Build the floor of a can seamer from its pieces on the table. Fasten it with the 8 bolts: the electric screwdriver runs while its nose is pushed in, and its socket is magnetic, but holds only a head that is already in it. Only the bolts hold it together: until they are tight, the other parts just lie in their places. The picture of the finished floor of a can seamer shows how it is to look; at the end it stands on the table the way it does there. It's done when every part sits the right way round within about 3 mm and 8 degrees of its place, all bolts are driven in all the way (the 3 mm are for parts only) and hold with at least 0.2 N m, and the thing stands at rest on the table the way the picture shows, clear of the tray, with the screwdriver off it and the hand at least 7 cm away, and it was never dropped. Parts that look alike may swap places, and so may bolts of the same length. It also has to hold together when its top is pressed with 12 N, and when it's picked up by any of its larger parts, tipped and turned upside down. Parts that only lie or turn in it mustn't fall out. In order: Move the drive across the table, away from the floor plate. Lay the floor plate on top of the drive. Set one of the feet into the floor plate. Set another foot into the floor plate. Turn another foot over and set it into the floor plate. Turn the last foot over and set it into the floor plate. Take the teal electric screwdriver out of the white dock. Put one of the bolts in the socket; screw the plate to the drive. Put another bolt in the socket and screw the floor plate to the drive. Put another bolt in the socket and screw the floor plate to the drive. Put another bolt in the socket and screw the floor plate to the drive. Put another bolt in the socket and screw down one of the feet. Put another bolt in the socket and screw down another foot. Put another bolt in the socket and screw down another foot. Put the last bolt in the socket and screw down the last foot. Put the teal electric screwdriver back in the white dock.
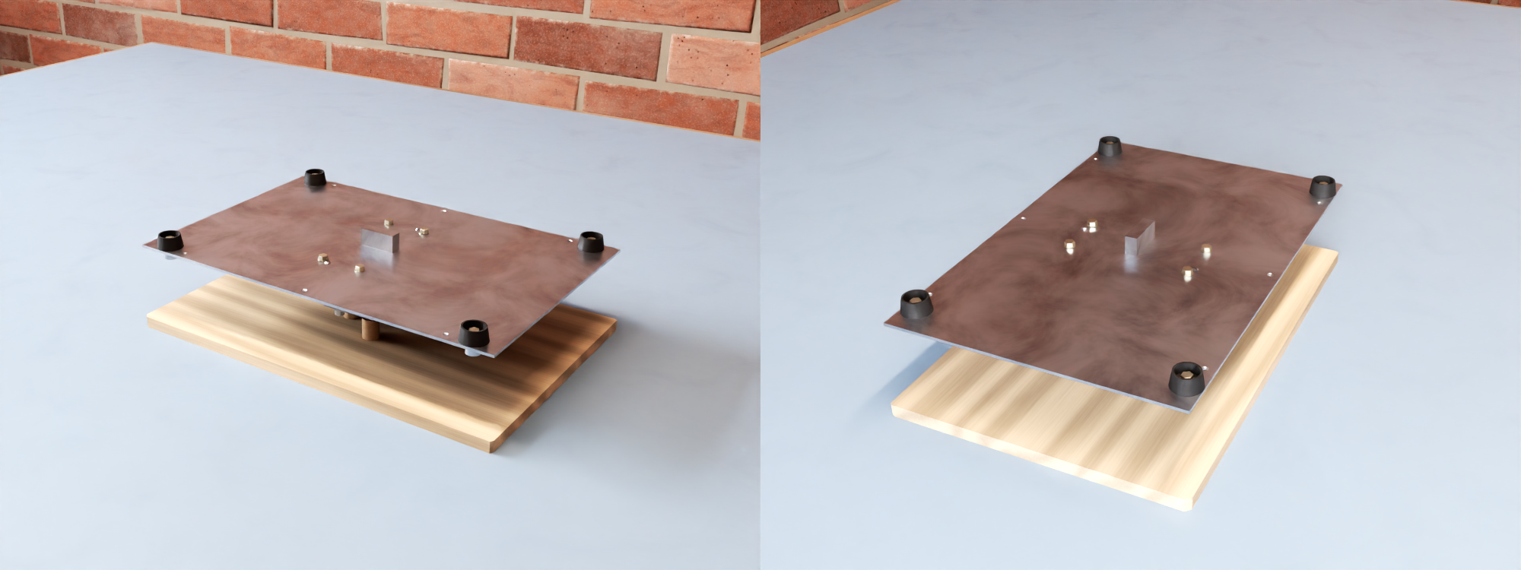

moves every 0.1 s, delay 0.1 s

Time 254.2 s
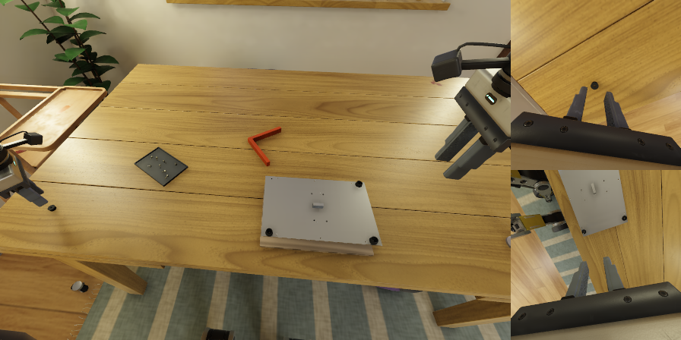C550 R576565307500600500516501599027e625533260 L363621325501600500571500430031e376536261 E505550

hold
hold
hold
L500500500
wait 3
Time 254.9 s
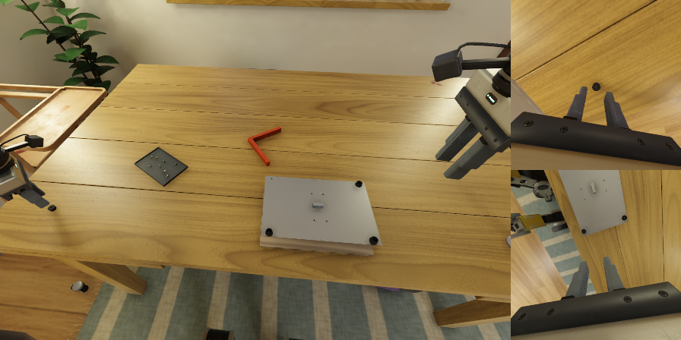C550 R576565307500600500516501599027e625533260 L362622325500600500572500430031e377537262 E505550

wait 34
L500500500499500501500e501497503
L500502499495501505500
L499505499490502511500
L499507498484503518500
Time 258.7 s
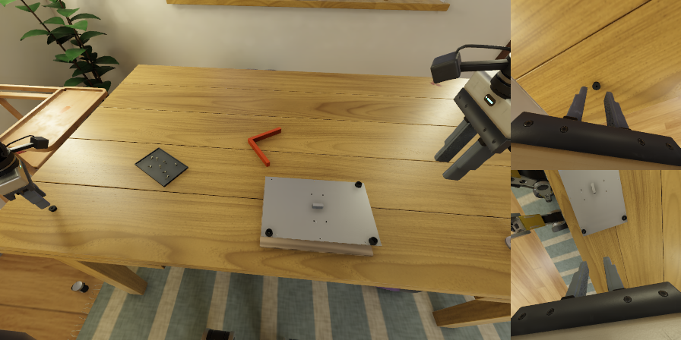C550 R576566307500600500516500599027e625534260 L362624325492599493571500429031e378537265 E505550

L499506498480503523500
L499505498478504526500
L499505498477504526500
L500503499480503521500
